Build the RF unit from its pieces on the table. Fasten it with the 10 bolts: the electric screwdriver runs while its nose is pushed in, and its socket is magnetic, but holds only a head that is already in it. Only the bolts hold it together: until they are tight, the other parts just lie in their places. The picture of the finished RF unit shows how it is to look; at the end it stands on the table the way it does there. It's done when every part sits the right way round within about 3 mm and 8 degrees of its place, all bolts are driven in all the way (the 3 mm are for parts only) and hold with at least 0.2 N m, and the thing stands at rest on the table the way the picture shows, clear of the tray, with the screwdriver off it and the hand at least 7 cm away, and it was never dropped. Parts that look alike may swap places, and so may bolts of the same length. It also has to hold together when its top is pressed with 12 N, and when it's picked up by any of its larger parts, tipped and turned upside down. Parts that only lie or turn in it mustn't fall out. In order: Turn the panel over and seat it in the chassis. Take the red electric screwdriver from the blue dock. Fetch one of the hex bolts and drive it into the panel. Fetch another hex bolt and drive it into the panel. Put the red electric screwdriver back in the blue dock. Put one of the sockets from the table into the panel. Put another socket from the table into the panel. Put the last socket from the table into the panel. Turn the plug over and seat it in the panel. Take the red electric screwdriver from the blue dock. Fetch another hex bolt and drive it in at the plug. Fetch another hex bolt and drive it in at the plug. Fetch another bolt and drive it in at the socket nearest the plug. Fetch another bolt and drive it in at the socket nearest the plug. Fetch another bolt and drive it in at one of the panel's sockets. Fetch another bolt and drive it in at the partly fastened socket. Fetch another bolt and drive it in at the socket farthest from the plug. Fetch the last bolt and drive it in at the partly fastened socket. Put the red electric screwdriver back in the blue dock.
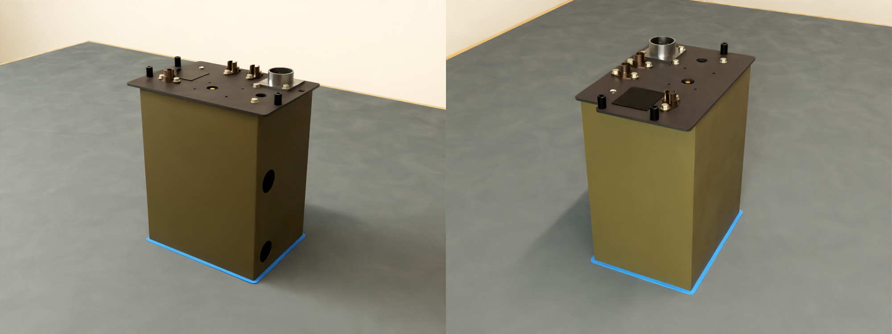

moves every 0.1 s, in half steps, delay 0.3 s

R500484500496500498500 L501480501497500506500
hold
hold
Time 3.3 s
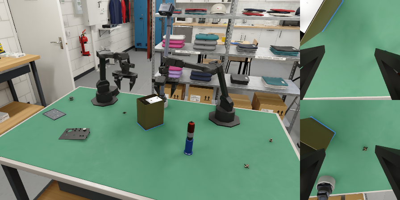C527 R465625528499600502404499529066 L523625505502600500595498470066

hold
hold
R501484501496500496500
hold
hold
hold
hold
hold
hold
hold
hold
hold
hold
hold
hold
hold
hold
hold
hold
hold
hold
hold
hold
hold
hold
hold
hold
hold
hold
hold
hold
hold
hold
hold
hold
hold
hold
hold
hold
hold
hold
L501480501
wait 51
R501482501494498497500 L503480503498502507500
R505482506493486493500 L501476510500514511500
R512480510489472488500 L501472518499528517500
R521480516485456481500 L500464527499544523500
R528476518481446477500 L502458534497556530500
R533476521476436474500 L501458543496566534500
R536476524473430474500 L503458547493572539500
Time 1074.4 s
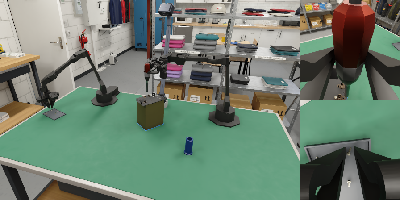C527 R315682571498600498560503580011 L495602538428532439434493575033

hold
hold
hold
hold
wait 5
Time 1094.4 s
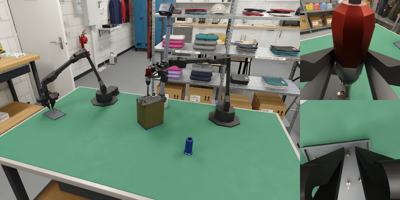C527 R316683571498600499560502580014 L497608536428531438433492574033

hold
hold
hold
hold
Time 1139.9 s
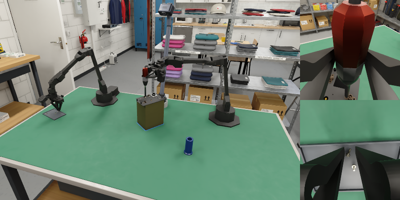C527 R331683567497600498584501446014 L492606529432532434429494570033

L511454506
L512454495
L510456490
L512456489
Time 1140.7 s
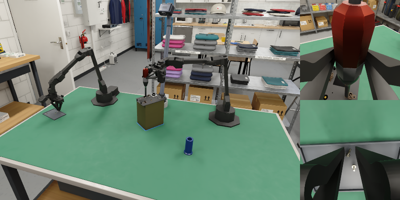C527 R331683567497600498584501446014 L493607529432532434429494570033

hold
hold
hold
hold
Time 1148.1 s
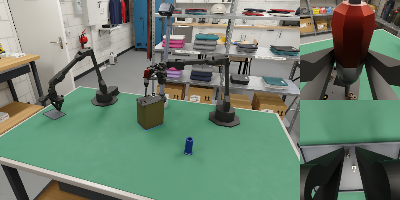C527 R331683567497600499584501446014 L495608529431527433429491570033

hold
hold
hold
L501508507
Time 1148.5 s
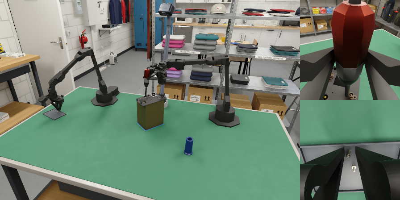C527 R331683567497600499584501446014 L495608529431527433429491570033

L500510506
L501508507
hold
hold
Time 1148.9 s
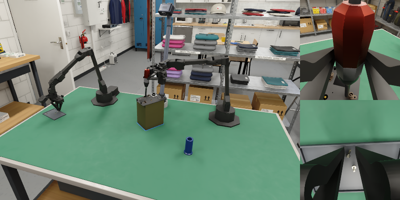C527 R331683567497600499584501446014 L495608529431527433429491570033

hold
hold
hold
hold
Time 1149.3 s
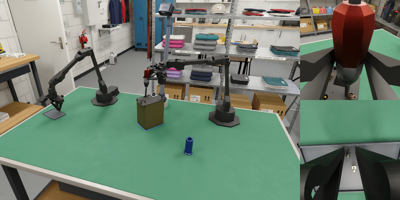C527 R331683567497600499584501446014 L495608529431527433429491570033

L498510507
L501508507
hold
hold
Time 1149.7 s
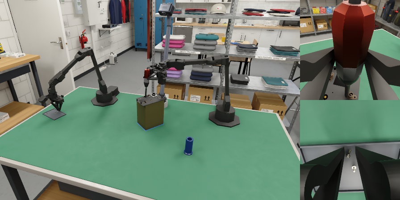C527 R331683567498600499584501446014 L495608529431527433429491570033

hold
L501506507
hold
L503510506
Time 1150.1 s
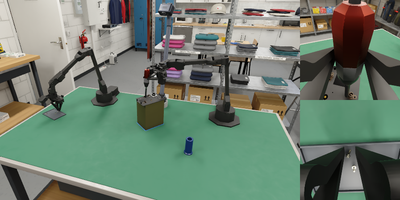C527 R331683567498600499584501446014 L495608529431527433429491570033

L504512507
hold
L501508507
hold
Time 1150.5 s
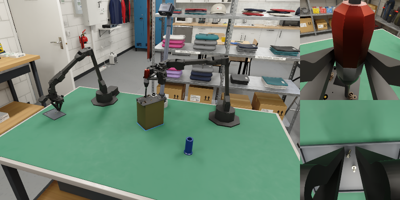C527 R331683567498600499584501446014 L495608529431527433429491570033

hold
hold
hold
hold
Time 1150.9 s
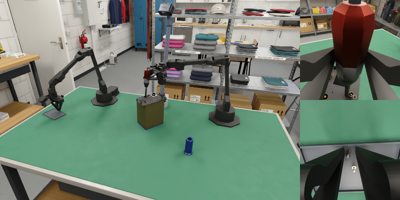C527 R331683567498600499584501446014 L495609529431527433429491570033

L501508507
hold
L501506507
hold
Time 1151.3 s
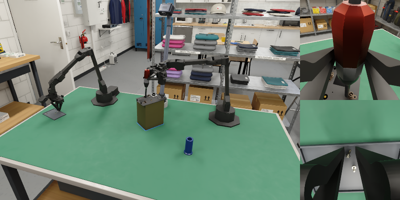C527 R331683567498600499584501446014 L495609529431527433429491570033

hold
L501508507
L498508507
hold
hold
L498510507
hold
L500508506
L501506507
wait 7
L501504504
L499494499
L495482494
L493472498
L493468501
hold
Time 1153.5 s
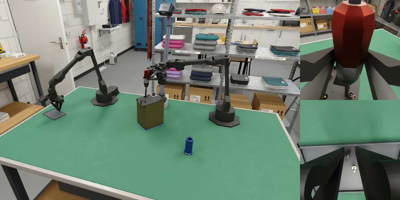C527 R331683567498600499584501446014 L495609529431527433429491570033

L497468503
hold
hold
hold
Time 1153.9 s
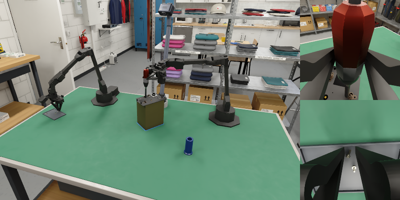C527 R331683567498600499584501446014 L494608529431530434429493570033

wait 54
R485492492498500504500
R476492486497498506500
R479498486
R486504491497498503500
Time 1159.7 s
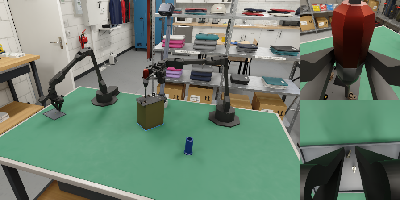C527 R331684567498600499584501446014 L493608529432531434429493570033

R492504494499498501500
hold
hold
hold
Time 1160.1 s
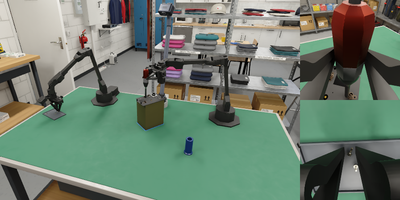C527 R330685566497600498584501446014 L493608529432531434429493570033

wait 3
R492492494497500503497
R492492494497500503496
hold
R492492497498500504497
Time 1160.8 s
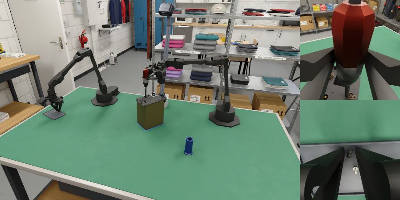C527 R330686566498600499584501446014 L493608529432531434429493570033

hold
hold
hold
hold
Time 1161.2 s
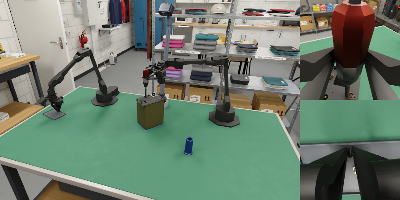C527 R330686566498600498584501446006 L493608529432531434429493570033

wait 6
R489482494
R478466494497502506500
R468460492495502507500
R459470491495500507500
R463486496497500506500
R475502499499498501500
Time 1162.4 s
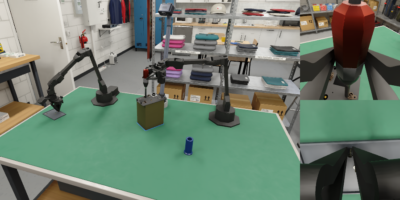C527 R329685566498600499584501446006 L493608529432531434429493570033

R487510501
hold
hold
hold
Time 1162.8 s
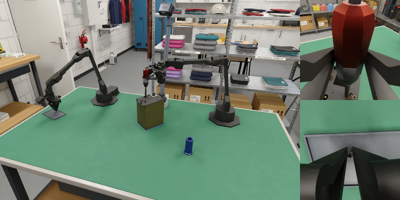C527 R326684566498600498585501447006 L493608529432531434429493570033

hold
hold
hold
R492494500500502503506
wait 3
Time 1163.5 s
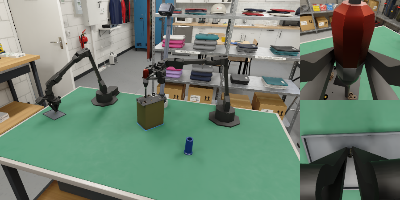C527 R326685566498600498585501447006 L493608529432531433429493570033

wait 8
R490480495497504503500
R487458495495508507500
R490446495495520507503
R494442500495534507500
R497450500494542505500
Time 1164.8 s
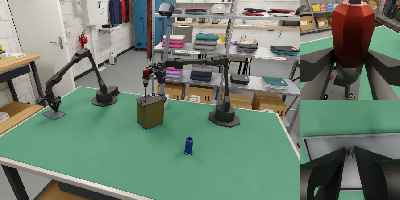C527 R326685566498600499584501446012 L493608529432531433429493570033

R499466499494542505496
R499484499494532505500
R500506500497520503500
R500512500
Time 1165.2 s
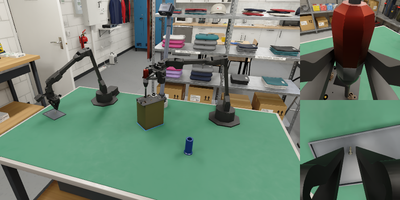C527 R327681567498600499573501432015 L493608529432531433429493570033

R499510499
hold
hold
hold
